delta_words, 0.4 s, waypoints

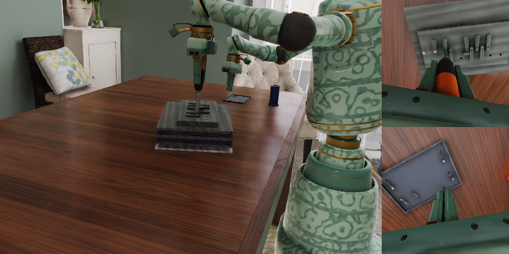R 195 336 1620, -8 98 -17, -58 -18 -79, 2. L 34 193 1057, 0 100 0, 36 0 93, 30. Base. Camera 391, 1 31 95, 100 -4 0

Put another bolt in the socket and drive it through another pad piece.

R left 32 up 17 near 44 tipnear 22 cw 21 tipleft 2 close 2 L down 5 tipaway 0 close 30 B500500500
